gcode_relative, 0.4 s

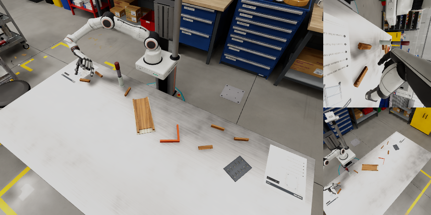R 489 -426 837, 70 28 -66, -39 92 -1, 80, tips 21 -2 177, 21 135 178, 9 62 106, -14 57 94, -31 56 84. Base. Camera 1157 757 1847, -53 -33 -78, -52 86 0

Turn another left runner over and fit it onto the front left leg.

G91 G1 X4.9 Y-5.7 Z-18.9 A1.6 B-1.1 C-3.0 S79.6
